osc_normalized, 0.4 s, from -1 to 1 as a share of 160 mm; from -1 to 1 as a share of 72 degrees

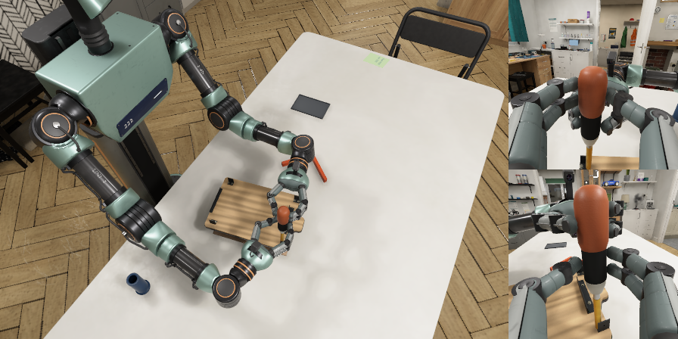R 655 -85 206, 14 99 -2, 99 -14 2, 29, tips 0 -22 145, 12 23 147, -12 24 146. L 654 -71 253, 22 -98 3, -98 -22 -1, 27, tips 0 21 144, 12 -23 146, -12 -23 146. Base. Camera 831 -444 1088, -32 46 -83, 86 51 -5

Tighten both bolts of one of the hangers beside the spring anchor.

[0.004, -0.003, 0.009, 0.000, 0.000, 0.000, 0.30, 0.000, -0.039, 0.006, 0.000, 0.032, 0.001, 0.000, 0.036, 0.001, -0.002, 0.005, 0.014, 0.000, 0.000, 0.000, 0.80, 0.000, 0.000, 0.000, 0.000, 0.005, -0.006, 0.000, 0.004, -0.006, 0.000, 0.000, 0.000]
